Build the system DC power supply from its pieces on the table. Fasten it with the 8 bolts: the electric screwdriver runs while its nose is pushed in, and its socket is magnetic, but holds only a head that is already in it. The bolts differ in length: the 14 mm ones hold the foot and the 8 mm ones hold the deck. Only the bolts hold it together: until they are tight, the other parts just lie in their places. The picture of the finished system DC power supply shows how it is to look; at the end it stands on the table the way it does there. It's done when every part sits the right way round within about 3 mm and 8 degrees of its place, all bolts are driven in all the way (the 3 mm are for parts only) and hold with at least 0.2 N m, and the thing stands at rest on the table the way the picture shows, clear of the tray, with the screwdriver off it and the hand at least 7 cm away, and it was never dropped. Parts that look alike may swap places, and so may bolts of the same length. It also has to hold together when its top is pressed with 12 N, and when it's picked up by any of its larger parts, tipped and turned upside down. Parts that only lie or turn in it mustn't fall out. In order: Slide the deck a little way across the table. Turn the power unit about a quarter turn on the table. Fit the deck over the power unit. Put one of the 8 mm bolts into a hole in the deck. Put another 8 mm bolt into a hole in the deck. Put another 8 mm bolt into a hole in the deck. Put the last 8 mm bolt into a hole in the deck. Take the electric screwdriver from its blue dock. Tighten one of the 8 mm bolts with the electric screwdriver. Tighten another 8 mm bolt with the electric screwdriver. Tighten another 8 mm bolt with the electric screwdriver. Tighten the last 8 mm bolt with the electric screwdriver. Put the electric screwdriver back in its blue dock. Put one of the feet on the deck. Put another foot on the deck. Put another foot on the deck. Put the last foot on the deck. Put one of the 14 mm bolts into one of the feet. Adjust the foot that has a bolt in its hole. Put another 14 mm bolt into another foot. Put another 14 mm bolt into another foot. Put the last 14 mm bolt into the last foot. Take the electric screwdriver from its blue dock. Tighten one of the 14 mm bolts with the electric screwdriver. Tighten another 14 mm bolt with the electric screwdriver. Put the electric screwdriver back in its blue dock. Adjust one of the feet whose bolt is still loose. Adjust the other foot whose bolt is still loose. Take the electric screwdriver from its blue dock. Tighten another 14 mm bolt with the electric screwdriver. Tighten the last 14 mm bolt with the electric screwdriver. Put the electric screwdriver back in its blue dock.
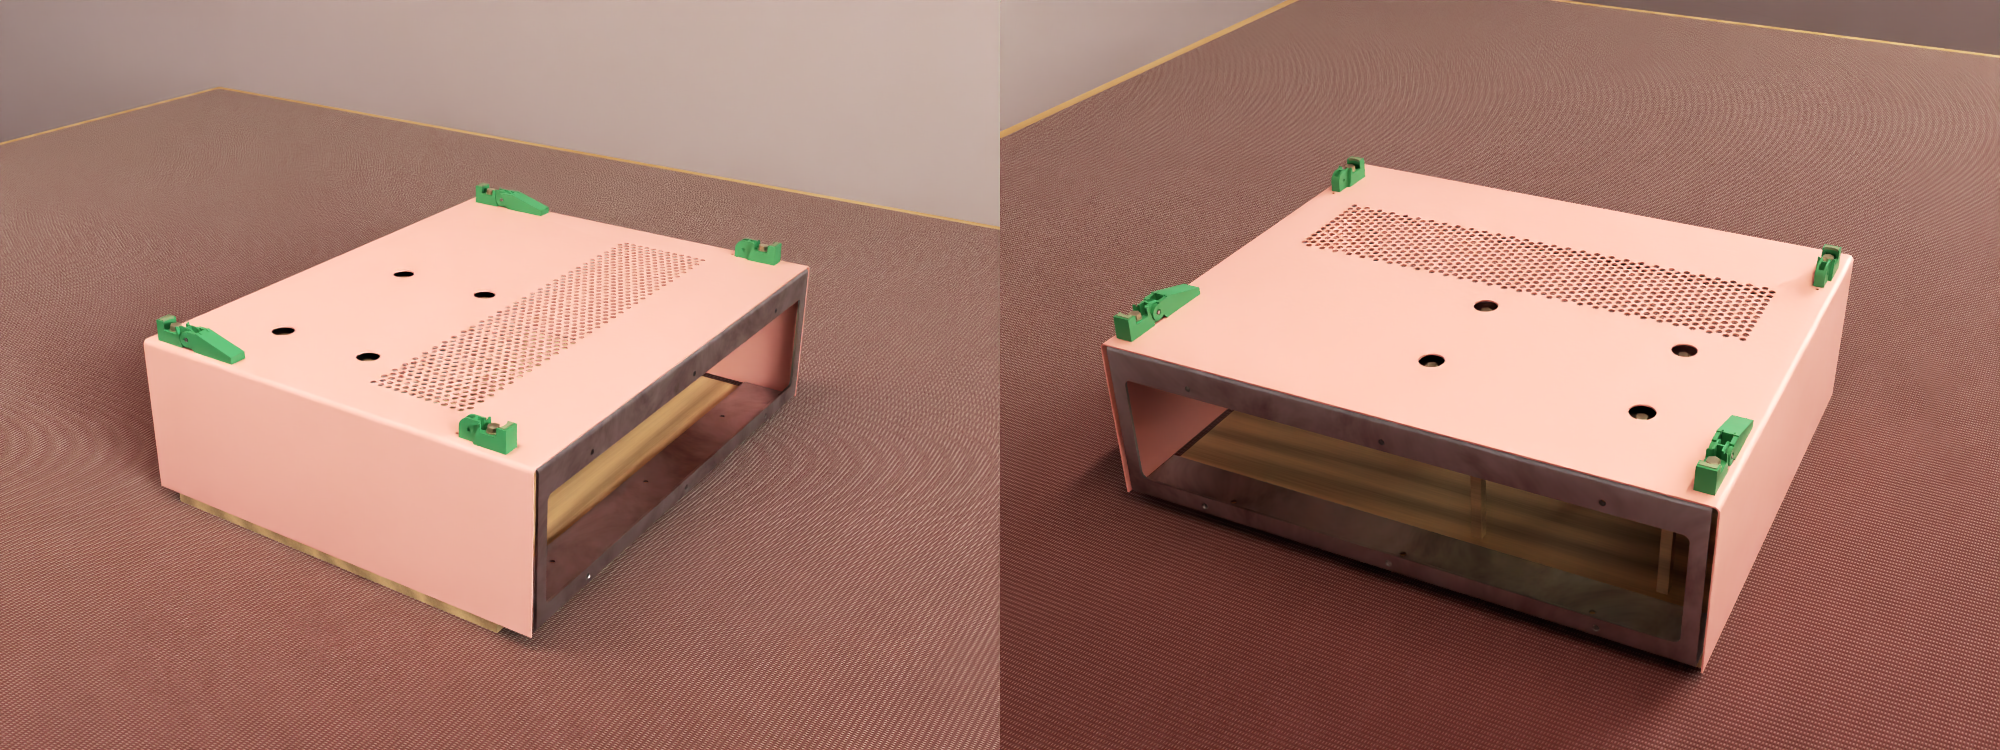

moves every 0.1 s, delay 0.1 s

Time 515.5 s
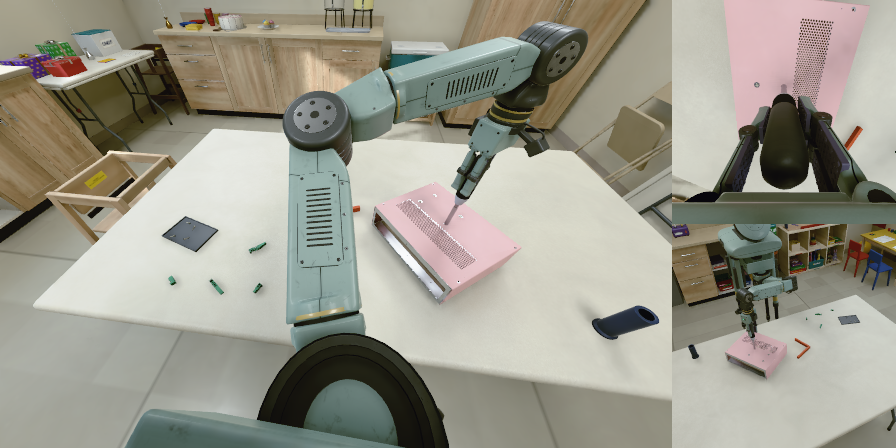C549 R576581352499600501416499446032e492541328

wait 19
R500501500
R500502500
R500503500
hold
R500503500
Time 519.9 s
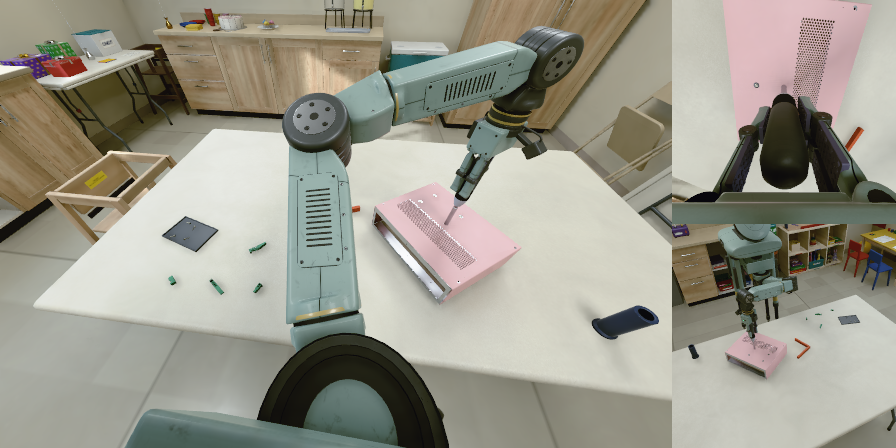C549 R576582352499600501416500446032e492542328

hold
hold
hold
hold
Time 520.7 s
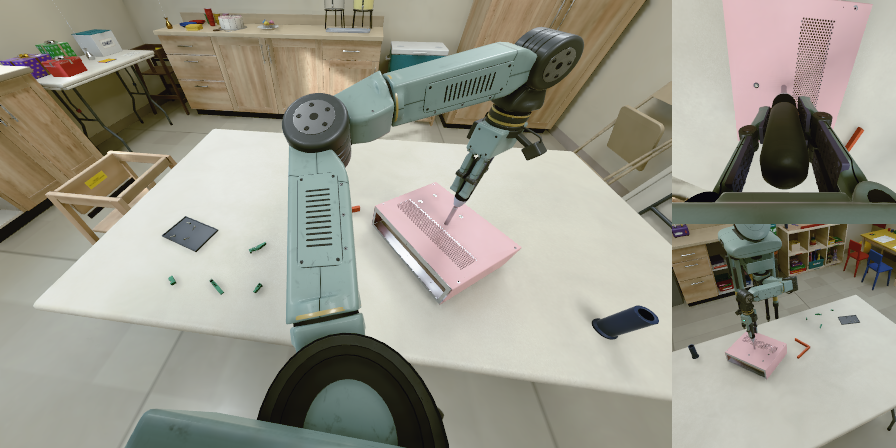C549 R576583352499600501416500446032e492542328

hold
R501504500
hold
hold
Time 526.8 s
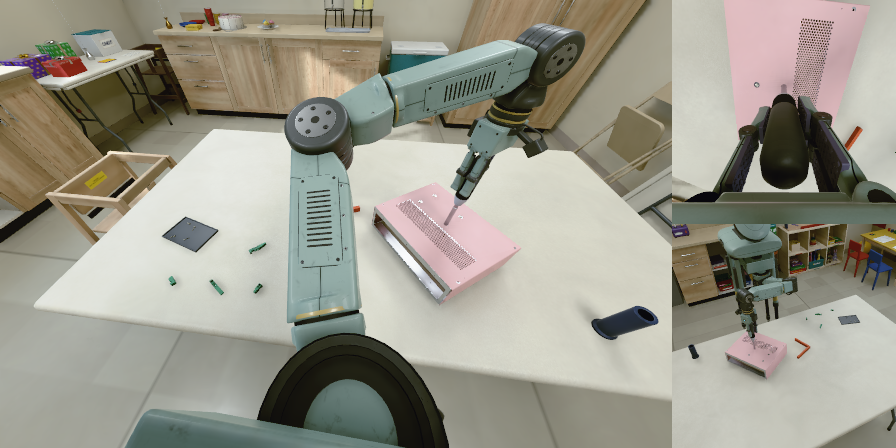C549 R575580353499600501416499445032e492542328

R484489526500489500500
R478496535500487499500
R475498539500487499500
R477500536500487500500
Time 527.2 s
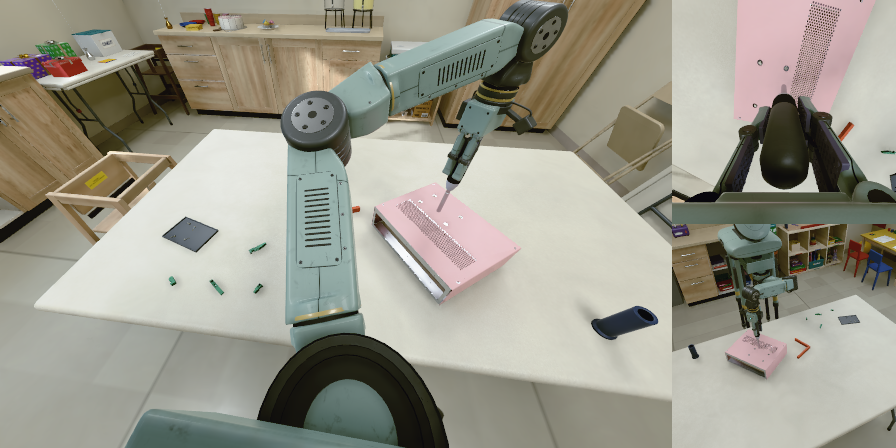C549 R568576365499600500427499432032e490541327

R481503530501489501500
R487505520501492501500
R493507511501494500500
R497505504
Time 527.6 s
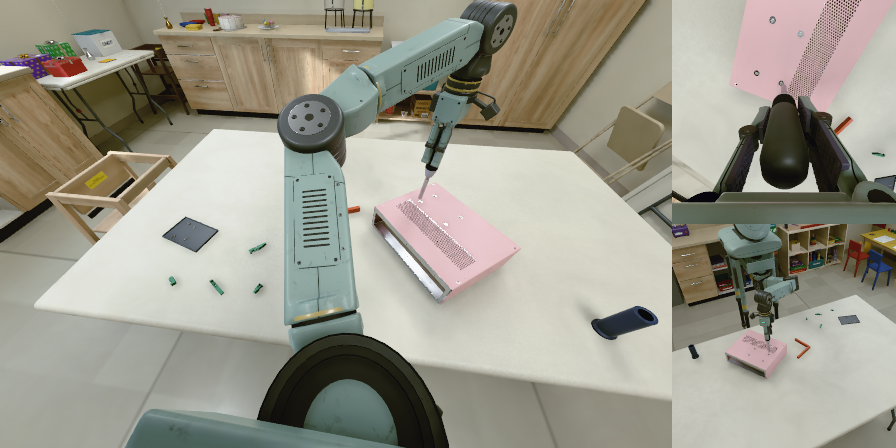C549 R561578376499600500438499422032e489543328

R499501501500499500500
hold
hold
hold
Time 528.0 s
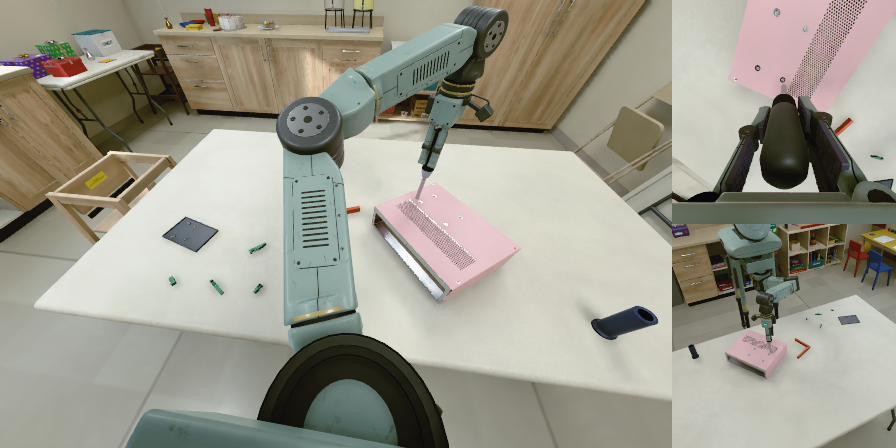C549 R560579377499600500439499421032e489543328

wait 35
R503499498
R506498497
R507499497
R506501497
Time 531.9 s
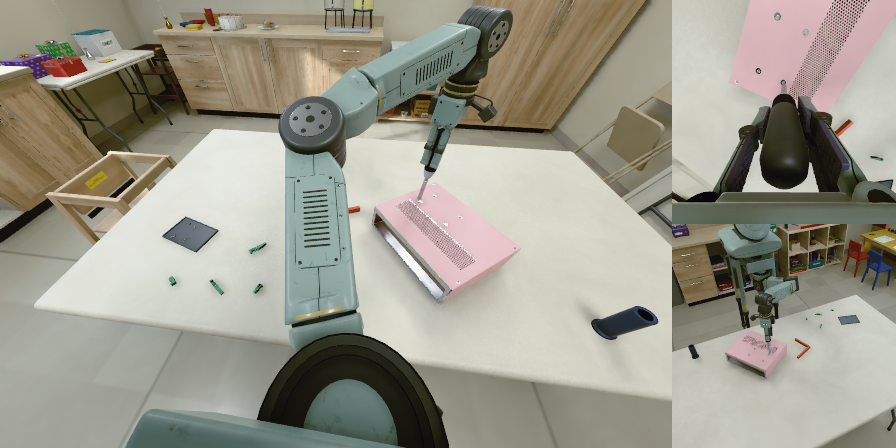C549 R562579376499600500439499421032e490543328

R504503498
R502503499
R500501500
hold
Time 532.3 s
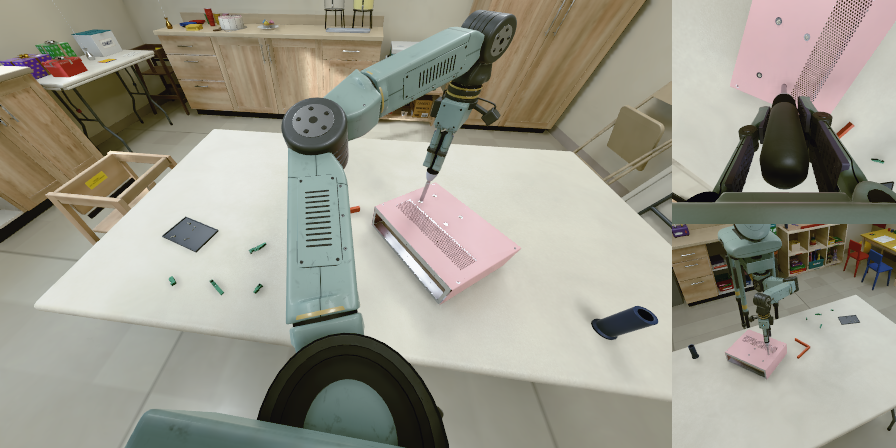C549 R563580376499600500439499421032e491543328

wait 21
R499498500
hold
hold
hold
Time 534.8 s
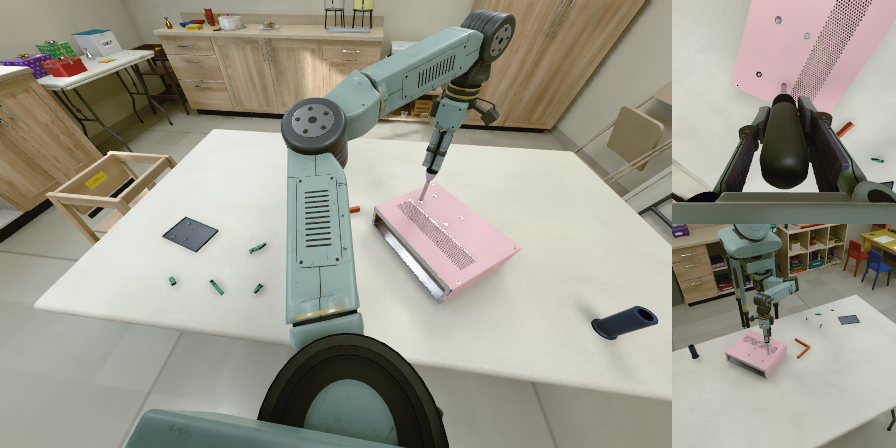C549 R563580376499600500439499421032e490543328

hold
hold
hold
hold
hold
hold
hold
hold
hold
hold
hold
hold
hold
hold
hold
hold
hold
hold
hold
hold
R500499499
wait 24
R500500500
R500501500
R500501500
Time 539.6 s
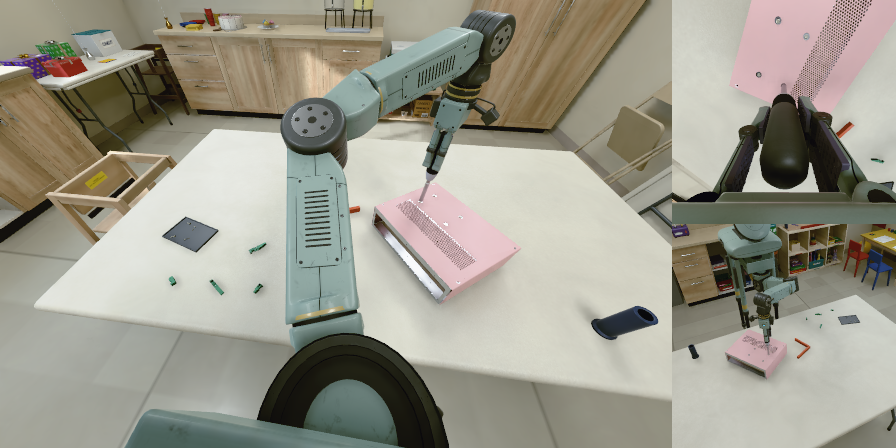C549 R563580376499600500439499421032e490543328

R499501500
R499502499
hold
R501500500
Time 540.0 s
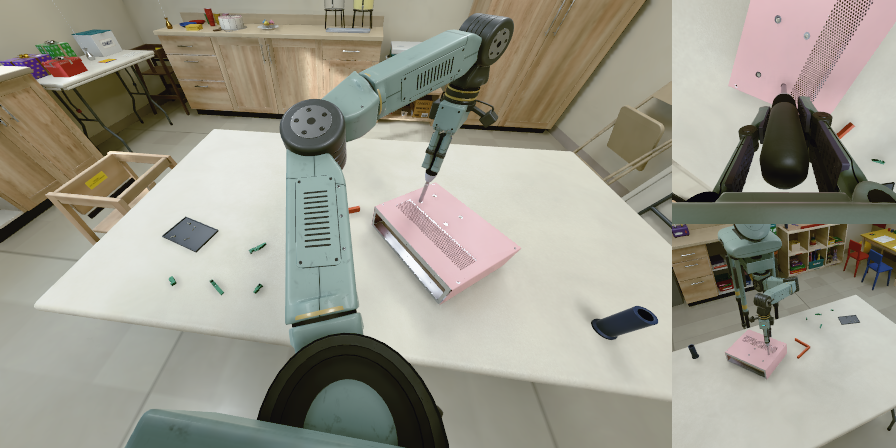C549 R563581375499600500439500421032e490544328

hold
hold
hold
hold
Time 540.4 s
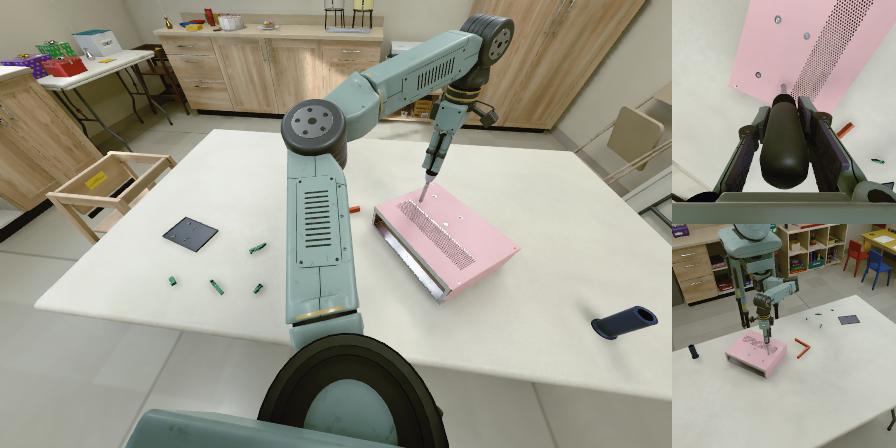C549 R563581376499600500439499421032e490544329

hold
hold
hold
hold
hold
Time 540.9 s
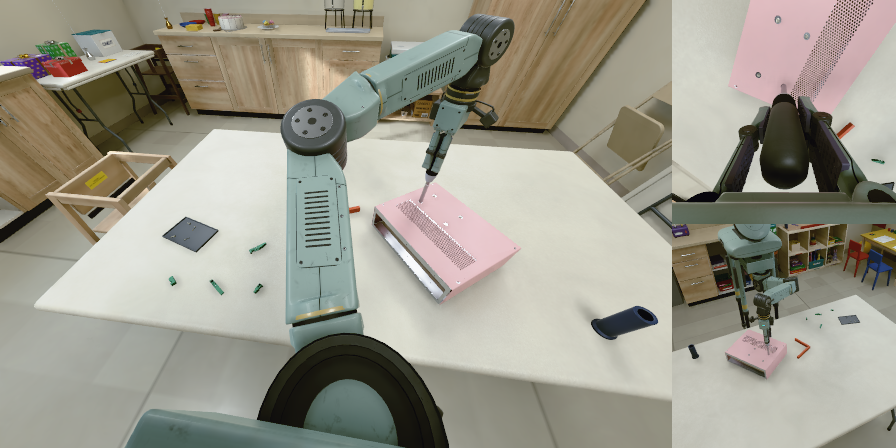C549 R563581376499600500439499421032e490544329

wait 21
R500501499
R499500499
R499500499
hold
hold
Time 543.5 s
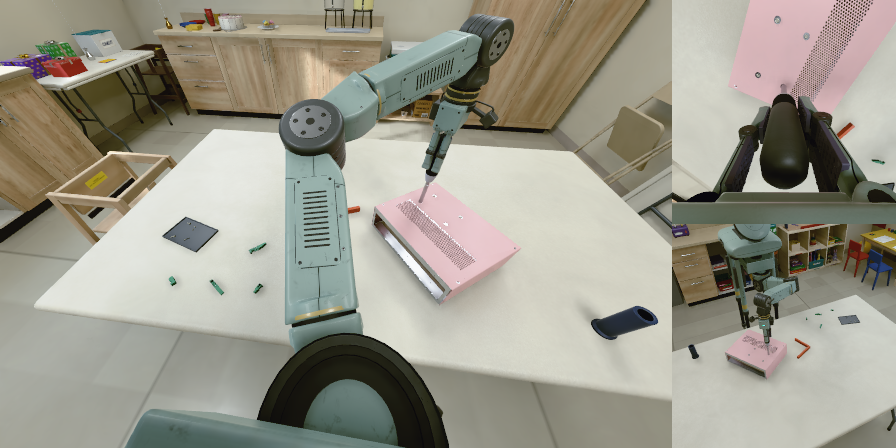C549 R563581375499600500439500421032e490544328

hold
hold
hold
R501500500
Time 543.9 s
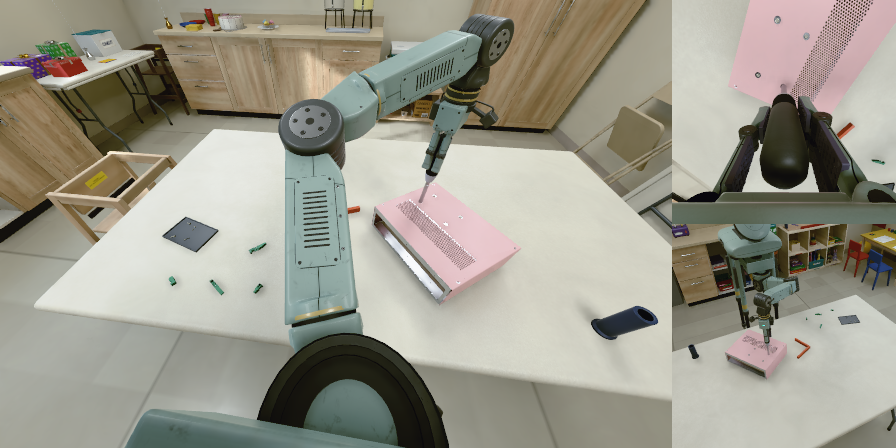C549 R563581375499600500439500421032e489544328

R501500501
hold
hold
R501500501
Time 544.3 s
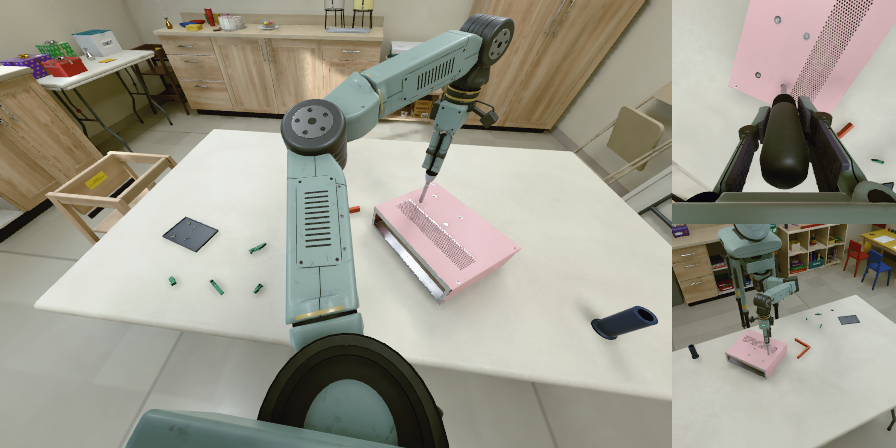C549 R563581375499600500439499421032e490544329

hold
hold
R500499500
R500500500
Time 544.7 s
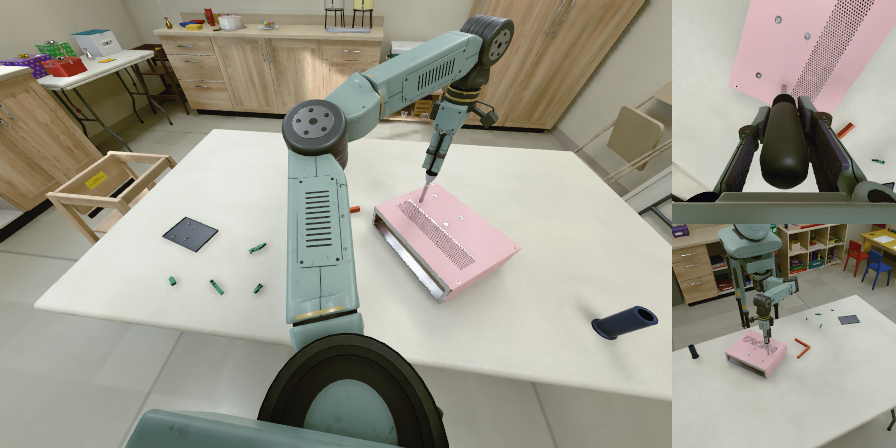C549 R563582376499600500439499421032e491544329

hold
R500501499
hold
hold
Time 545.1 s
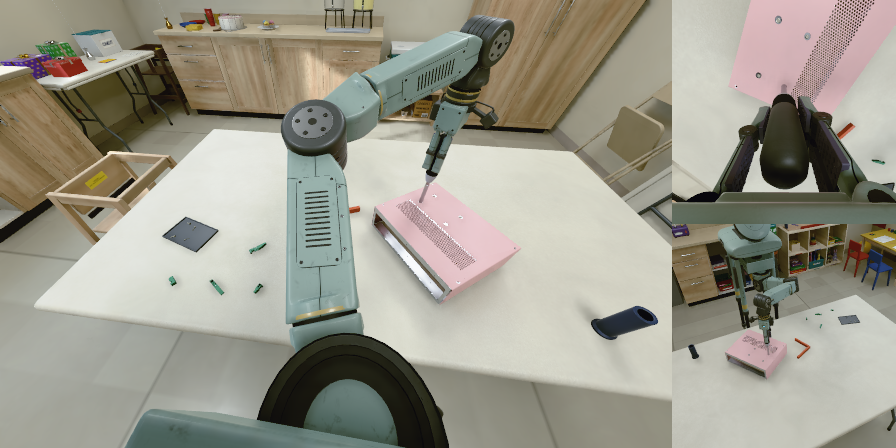C549 R563582376499600500439500421032e490544329

R500500500
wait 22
R500501500
R500502500
R500503500
hold
R500503500
R500504500
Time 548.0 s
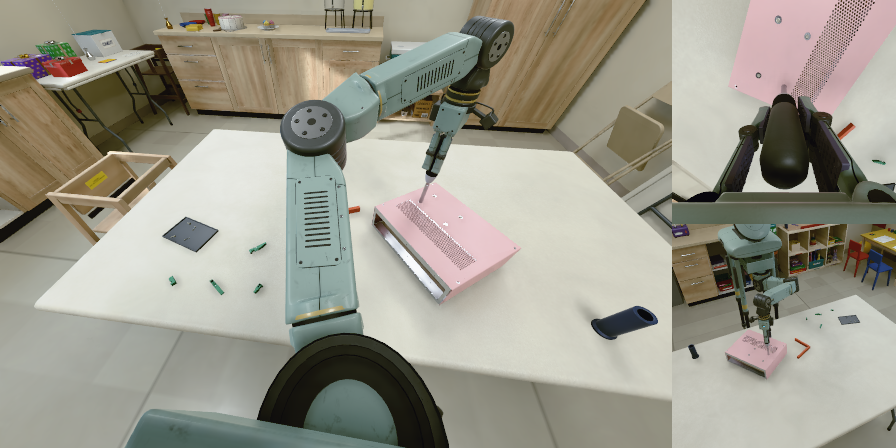C549 R563582376499600500439500421032e490544329

hold
hold
hold
R500504501
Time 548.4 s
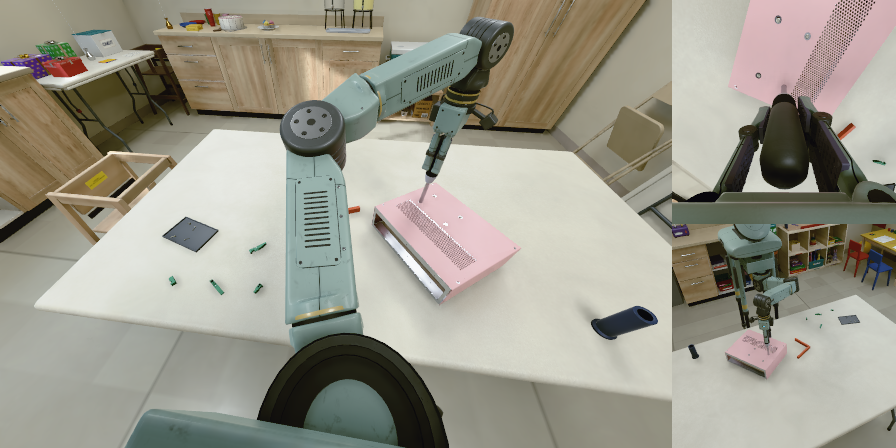C549 R563582376499600500439500421032e490544329

hold
hold
hold
R500504500
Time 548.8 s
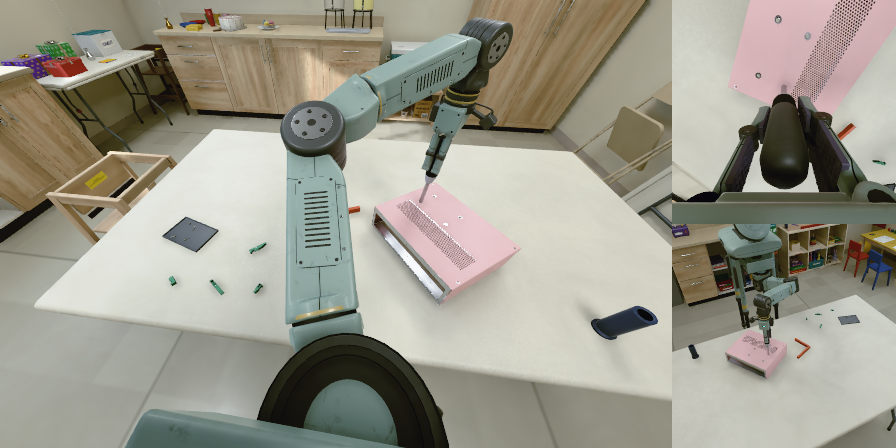C549 R563583376499600500439499421032e490544329

hold
hold
hold
hold
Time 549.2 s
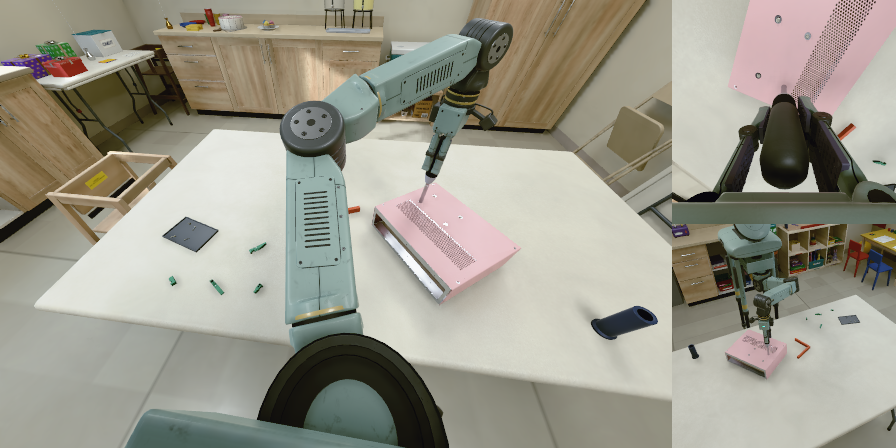C549 R563583376499600500439500421032e490544329

R500504500
hold
hold
R500504501
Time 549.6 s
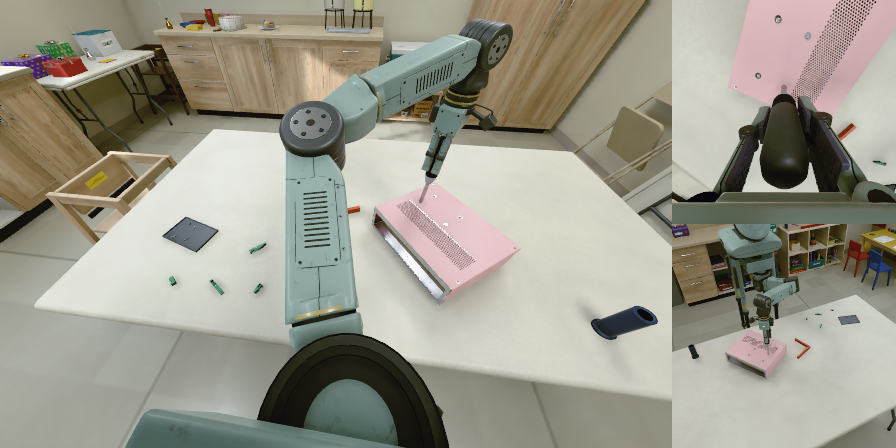C549 R563583376499600500439500421032e490545329

hold
hold
R500504500
hold
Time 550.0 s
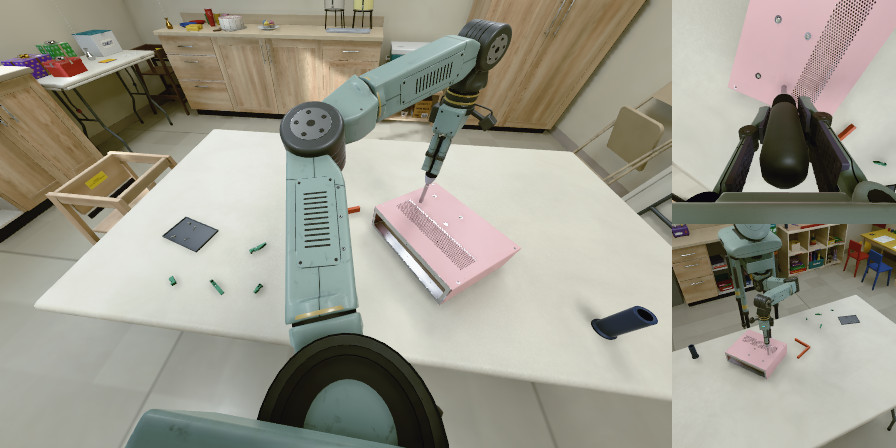C549 R563583376499600500439500421032e490545329

hold
hold
hold
hold
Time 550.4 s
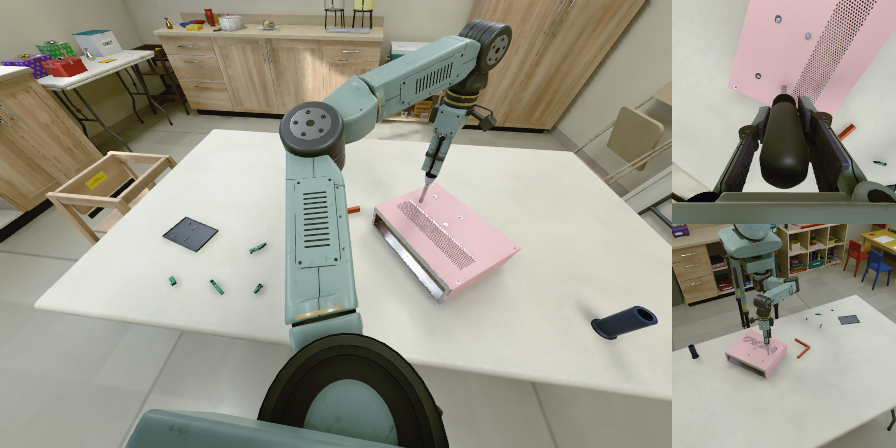C549 R563583376499600500439500421032e490545329

hold
R500504501
hold
hold
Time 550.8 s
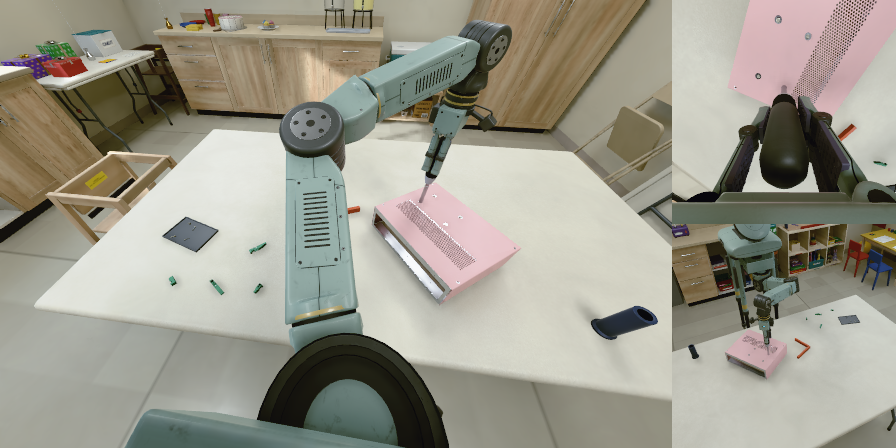C549 R563583376499600500439500421032e490545329

R499504500
hold
hold
hold
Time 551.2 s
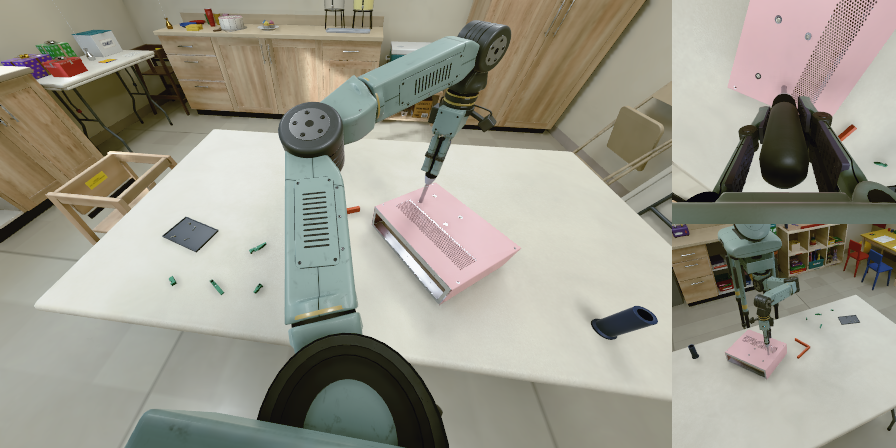C549 R563583376500600500439500421032e489545329

hold
hold
hold
hold
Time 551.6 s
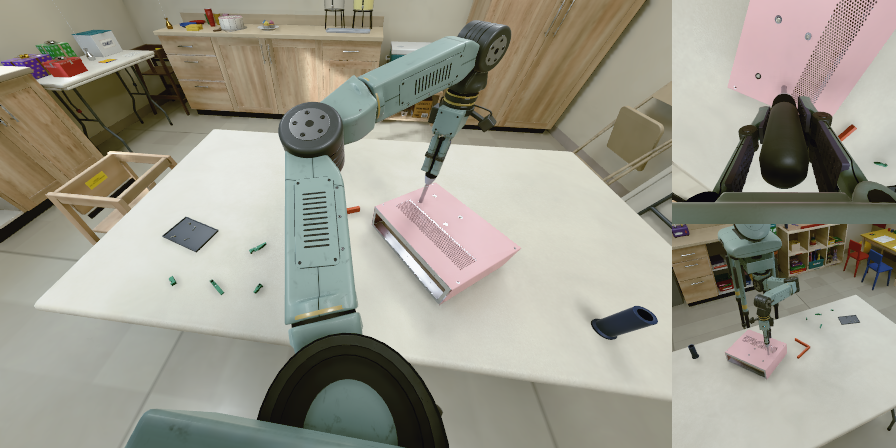C549 R563583376500600500439500421032e489545329

hold
hold
hold
hold
hold
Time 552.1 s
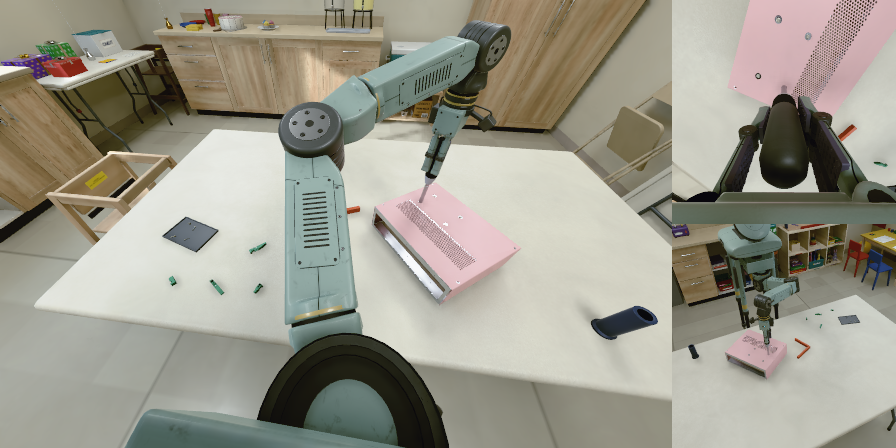C549 R563583376500600500439500421032e489545329

hold
hold
hold
hold
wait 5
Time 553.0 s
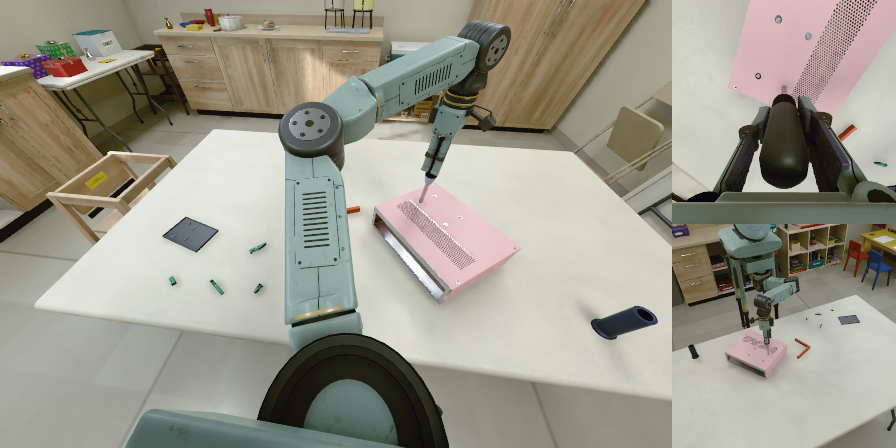C549 R563583376500600500439500421032e489545329

hold
hold
hold
hold
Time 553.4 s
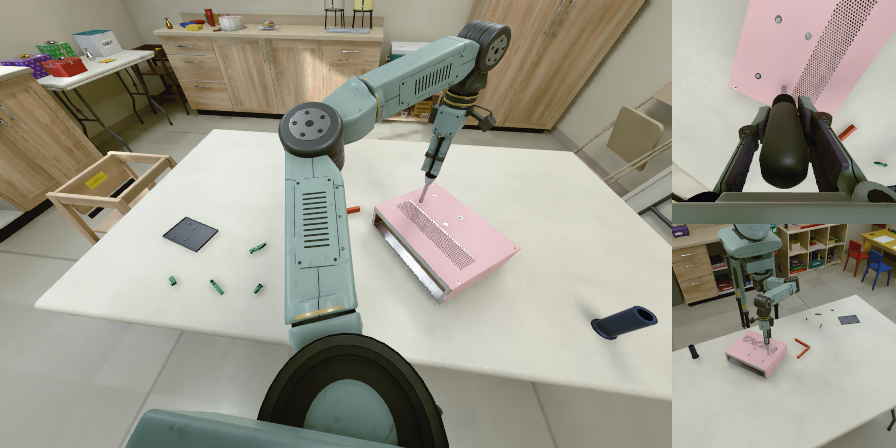C549 R563583376500600500439500421032e489545329

hold
hold
hold
hold
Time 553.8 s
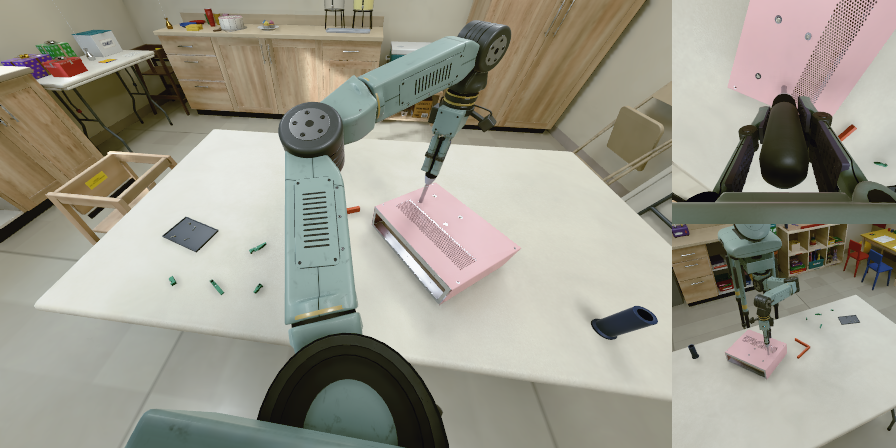C549 R563583376500600500439500421032e489545329

hold
hold
R500502501
R500497501
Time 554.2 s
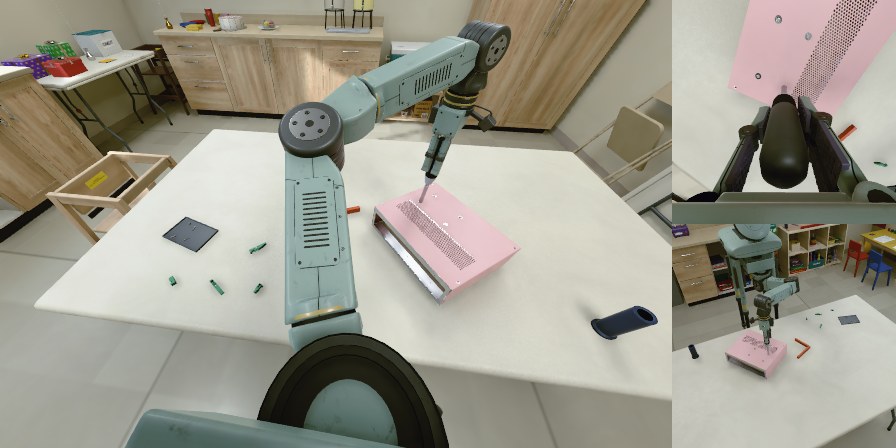C549 R563583376500600500439500421032e489545329

R502492502500498500500
R506487505500493500500
R512483509501488500500
R518488514502482500500
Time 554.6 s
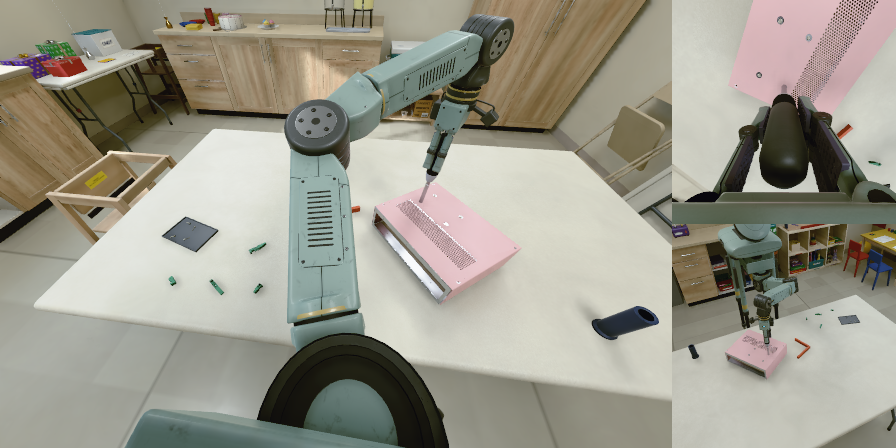C549 R565579377499600499445498416032e495543328

R519496517501480500500
R516502514500484500500
R509504508501490500500
R503501503
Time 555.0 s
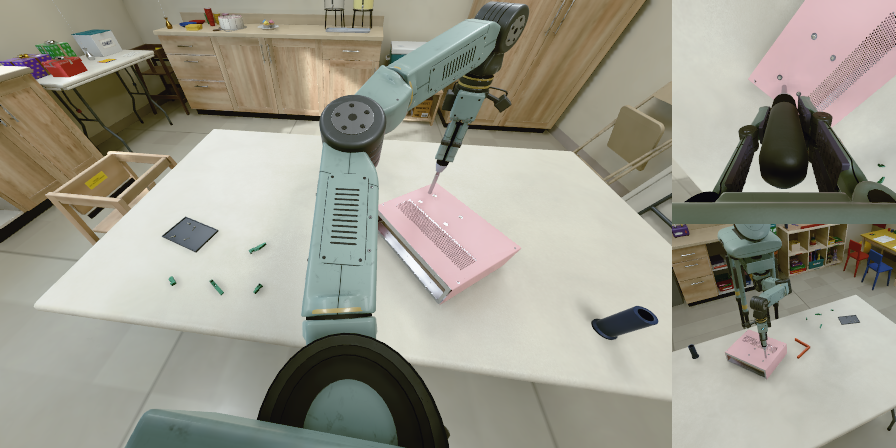C549 R572579383499600499468498405032e506543328

R501499500
hold
hold
hold
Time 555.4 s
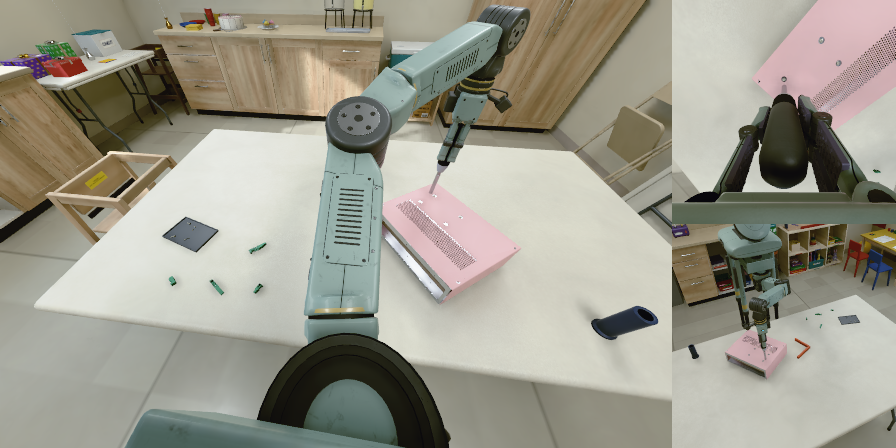C549 R573579384499600500470499405032e506543329

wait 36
R502498500
R506498499
R508498498
R507500498
R505502498
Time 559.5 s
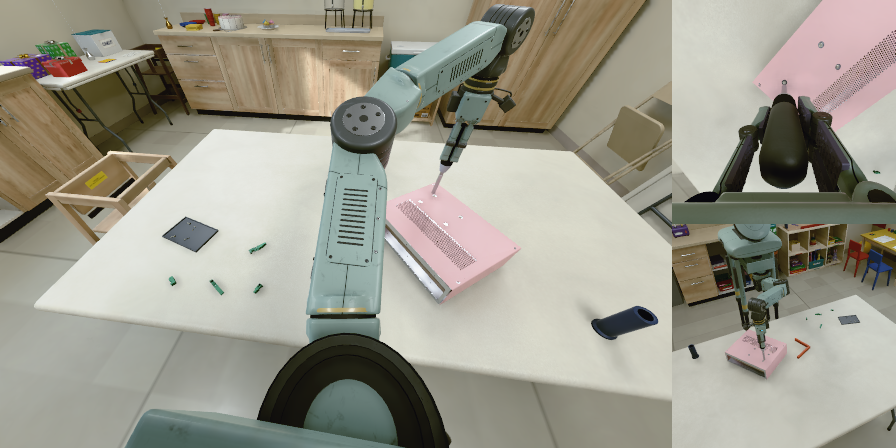C549 R575579383499600500470499405032e509543328

R503503499
hold
hold
hold
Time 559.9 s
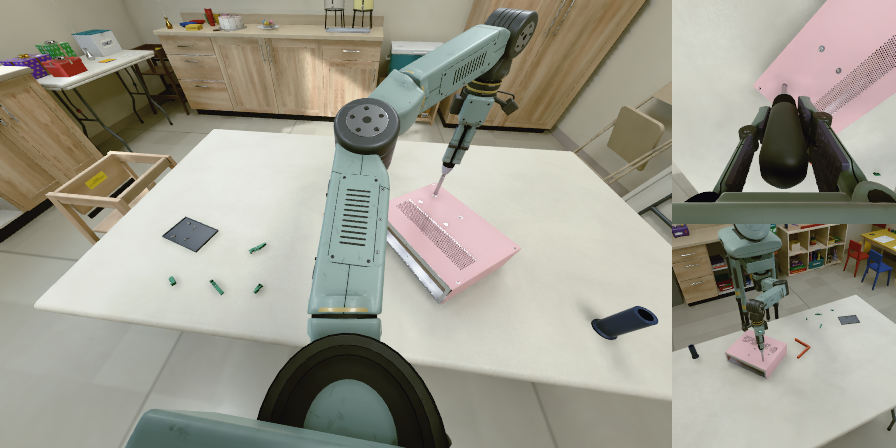C549 R576580383499600500470499405032e509543328

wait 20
R500500500
R499501500
R499502500
R500502500
R500501499
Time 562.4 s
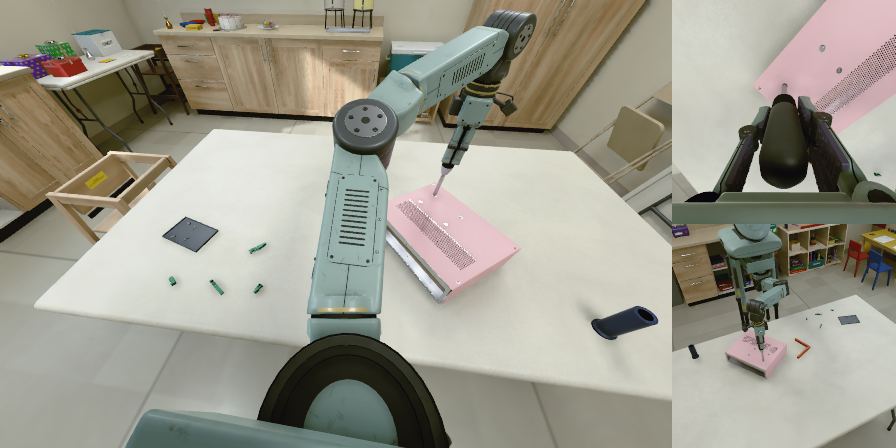C549 R576581383499600500470499405032e509544329

R500501499
R500501499
R500501499
hold
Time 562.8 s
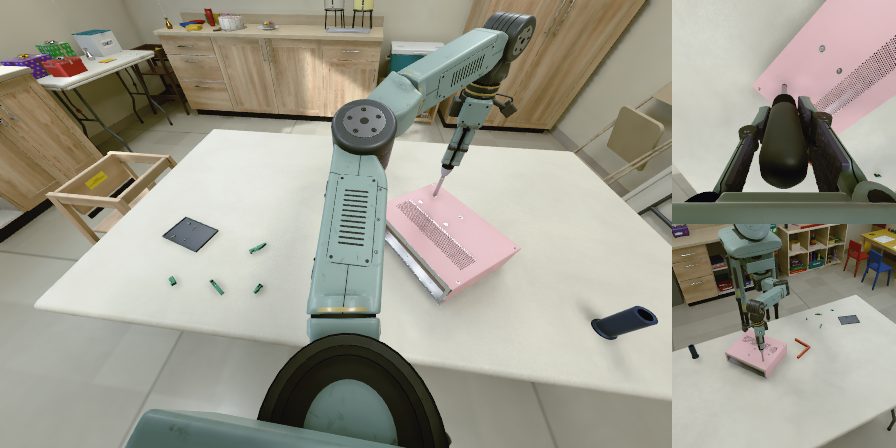C549 R576581383499600500470500405032e508544329

hold
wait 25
R500500500
hold
R501500499
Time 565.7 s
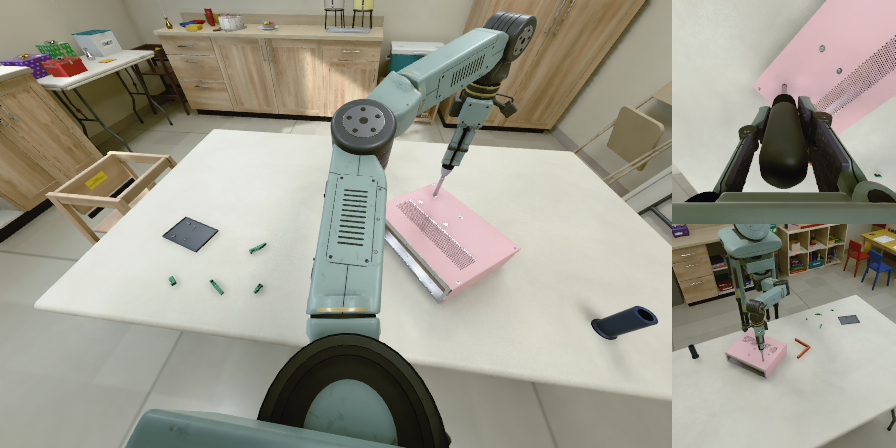C549 R576581383499600500470500405032e508544329

hold
hold
R501500499
hold
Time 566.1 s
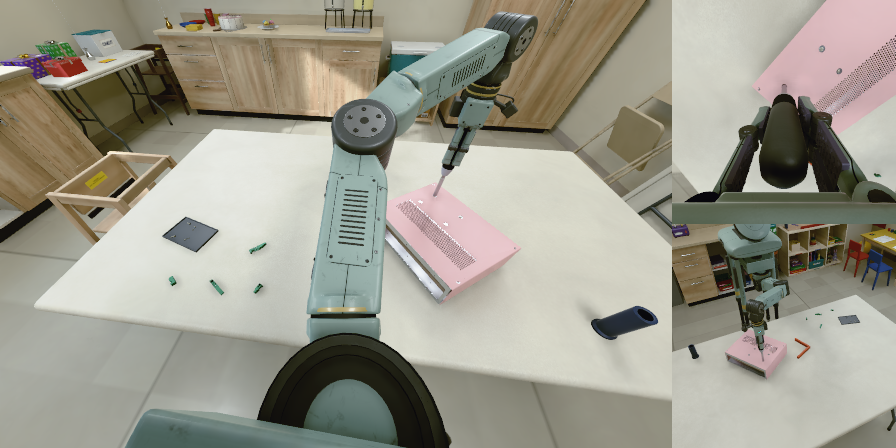C549 R577581382499600500470500405032e508544329

hold
hold
R500500500
hold
hold
